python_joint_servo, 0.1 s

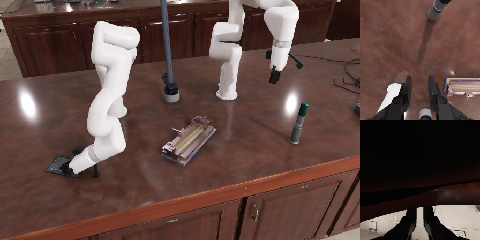R joints 27 38 -36 123 -48 52 151, 456 -559 31, -28 -81 -51, 91 -39 13, 10. L joints 32 -35 -34 135 -19 75 -132, 390 395 270, 0 0 -100, 65 -76 0, 30. Camera 1365 -339 839, -78 23 -58, 28 96 0
right.servo_j([0.468, 0.668, -0.627, 2.155, -0.829, 0.909, 2.638])
right.gripper.move(0.010)
left.servo_j([0.550, -0.604, -0.598, 2.364, -0.338, 1.310, -2.303])
left.gripper.move(0.030)

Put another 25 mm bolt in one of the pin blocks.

right.servo_j([0.470, 0.659, -0.630, 2.158, -0.830, 0.914, 2.634])
right.gripper.move(0.000)
